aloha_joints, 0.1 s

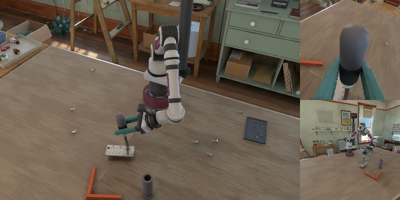R joints -33 42 97 -87 95 -77, 418 26 946, 24 -85 -47, -93 -33 13, 34. Camera 989 458 1718, -66 -34 -67, -45 89 -1
[-0.571, 0.733, 1.695, -1.527, 1.653, -1.341, 0.42]

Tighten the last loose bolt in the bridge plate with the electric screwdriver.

[-0.575, 0.729, 1.721, -1.523, 1.632, -1.297, 0.00]
